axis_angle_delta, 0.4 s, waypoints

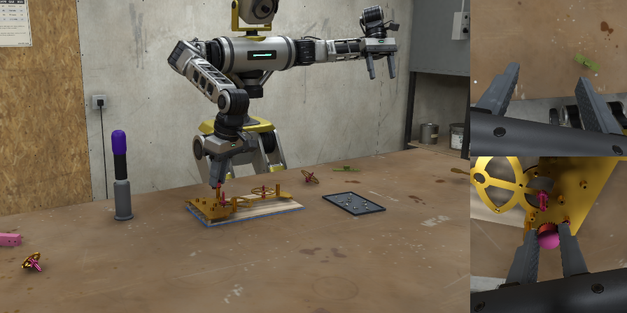R 538 -392 82, -22 -11 -97, 45 -89 -1, 22. L 397 289 300, 41 -11 -91, -26 -97 0, 62. Base. Camera 1587 -911 450, -85 46 -25, 48 88 -1

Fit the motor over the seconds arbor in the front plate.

right position: 0.1 -0.1 -3.1; rotation: 0.98 -0.17 -0.05 0.8; gripper: 0.0
left position: 0.0 0.0 0.0
base: 0.0 0.0 0.0
